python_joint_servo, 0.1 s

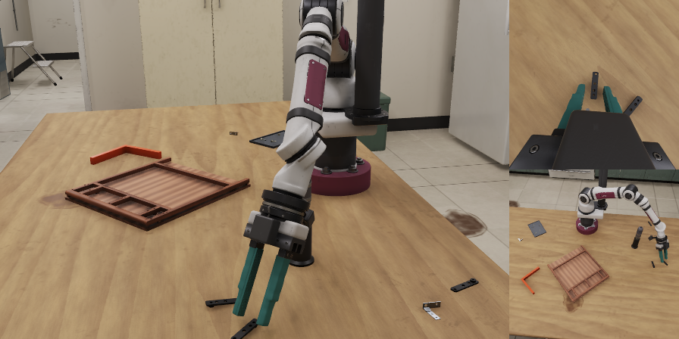R joints -69 61 72 -41 26 47, 268 552 786, 36 35 -87, 69 -72 0, 32. Camera 360 1285 1254, -13 -94 -33, -99 14 -2
arm.servo_j([-1.203, 1.071, 1.256, -0.708, 0.460, 0.829])
arm.gripper.move(0.032)

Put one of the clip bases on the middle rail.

arm.servo_j([-1.204, 1.074, 1.263, -0.721, 0.451, 0.847])
arm.gripper.move(0.040)
